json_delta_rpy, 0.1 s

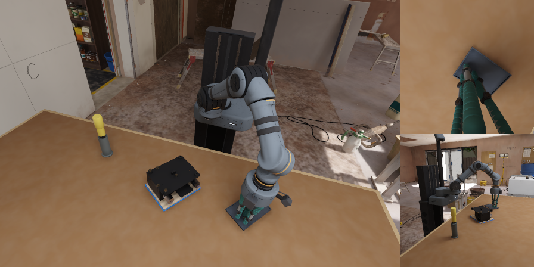R 562 219 19, 1 -9 -100, -79 -61 4, 20. Base. Camera 998 124 704, -76 -16 -63, -26 96 8

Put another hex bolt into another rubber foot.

{"arm": {"position": {"x": -0.1, "y": -0.3, "z": -0.1}, "rotation": {"roll": 1.1, "pitch": 0.0, "yaw": -0.1}}}
